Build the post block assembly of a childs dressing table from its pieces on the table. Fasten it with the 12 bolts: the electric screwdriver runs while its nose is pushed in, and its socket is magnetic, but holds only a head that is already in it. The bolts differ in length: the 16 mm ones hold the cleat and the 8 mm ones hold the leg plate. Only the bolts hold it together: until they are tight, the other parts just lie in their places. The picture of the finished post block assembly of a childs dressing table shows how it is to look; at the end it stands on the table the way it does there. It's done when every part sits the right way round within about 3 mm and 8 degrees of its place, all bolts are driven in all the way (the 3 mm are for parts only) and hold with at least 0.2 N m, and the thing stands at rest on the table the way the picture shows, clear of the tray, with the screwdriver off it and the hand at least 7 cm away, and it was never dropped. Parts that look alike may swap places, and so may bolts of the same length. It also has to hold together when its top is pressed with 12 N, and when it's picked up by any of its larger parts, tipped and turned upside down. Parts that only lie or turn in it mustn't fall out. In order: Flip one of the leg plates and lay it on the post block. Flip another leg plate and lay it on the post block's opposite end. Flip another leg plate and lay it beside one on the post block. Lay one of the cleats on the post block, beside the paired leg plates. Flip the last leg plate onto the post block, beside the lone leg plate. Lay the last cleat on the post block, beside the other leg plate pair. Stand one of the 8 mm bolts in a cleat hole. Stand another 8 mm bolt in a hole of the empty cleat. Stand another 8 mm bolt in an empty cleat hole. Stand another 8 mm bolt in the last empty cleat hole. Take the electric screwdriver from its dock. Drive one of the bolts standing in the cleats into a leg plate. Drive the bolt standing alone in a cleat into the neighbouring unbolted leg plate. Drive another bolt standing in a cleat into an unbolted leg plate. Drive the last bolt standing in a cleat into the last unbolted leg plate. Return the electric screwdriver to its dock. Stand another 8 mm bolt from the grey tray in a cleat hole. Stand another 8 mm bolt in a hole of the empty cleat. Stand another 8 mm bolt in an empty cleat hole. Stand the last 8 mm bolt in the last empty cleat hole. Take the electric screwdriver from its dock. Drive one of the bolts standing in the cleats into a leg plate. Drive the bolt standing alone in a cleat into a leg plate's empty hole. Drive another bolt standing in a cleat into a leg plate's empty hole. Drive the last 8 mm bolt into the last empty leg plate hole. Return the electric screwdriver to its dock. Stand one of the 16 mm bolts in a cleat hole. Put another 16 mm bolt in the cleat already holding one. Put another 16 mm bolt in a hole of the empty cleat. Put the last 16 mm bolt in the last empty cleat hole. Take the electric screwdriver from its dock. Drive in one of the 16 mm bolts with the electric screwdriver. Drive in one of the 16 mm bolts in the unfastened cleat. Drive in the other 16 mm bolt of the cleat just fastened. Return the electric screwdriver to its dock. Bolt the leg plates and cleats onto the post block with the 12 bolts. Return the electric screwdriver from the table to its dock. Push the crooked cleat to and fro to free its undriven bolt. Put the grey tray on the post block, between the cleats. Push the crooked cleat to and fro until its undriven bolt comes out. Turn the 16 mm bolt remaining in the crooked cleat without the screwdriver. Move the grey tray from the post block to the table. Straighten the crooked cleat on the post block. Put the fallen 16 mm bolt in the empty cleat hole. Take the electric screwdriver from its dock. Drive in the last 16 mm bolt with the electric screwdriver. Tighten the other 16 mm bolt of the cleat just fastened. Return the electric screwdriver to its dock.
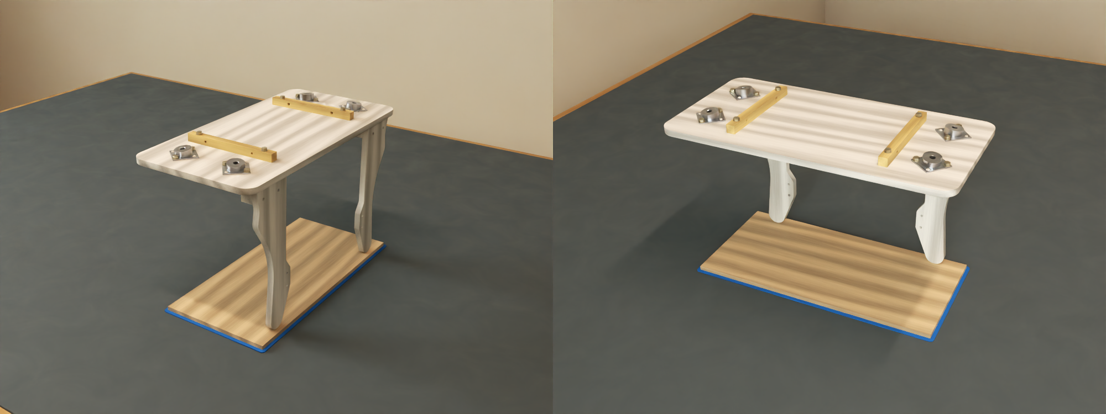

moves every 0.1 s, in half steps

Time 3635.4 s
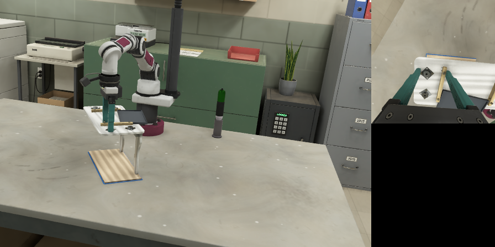C519 R444618575500600501459499591065

hold
hold
R500496500
R502488499
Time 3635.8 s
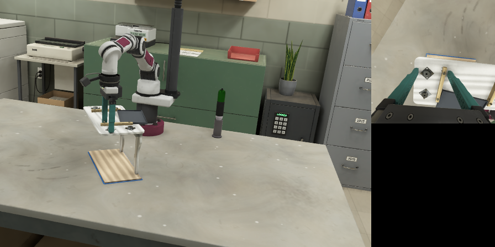C519 R443617574499600501457499590076

R502480499
R500476500
R500478500500512500500
R500488500500548500500
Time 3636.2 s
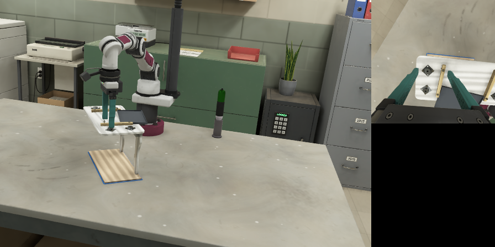C519 R444613574500600501460499592076

R500496500500580500500
R500500500500594500500
R500502500500596500500
R500502500500598500500
